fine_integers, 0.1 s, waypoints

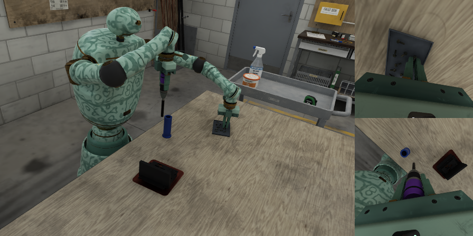R 427 -55 305, 0 0 -100, 86 -51 0, 35. L 630 287 15, 0 0 -100, 90 43 0, 6. Base. Camera 1030 -970 784, -43 75 -50, 84 53 9
42692,-5457,30517,27248,15566,-52,3533,62993,28664,1503,16812,26524,20,641,0,0,0

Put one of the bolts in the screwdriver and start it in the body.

42687,-5460,30526,27343,15422,-52,2533,62980,28667,1513,16808,26526,23,41,-3,54,1
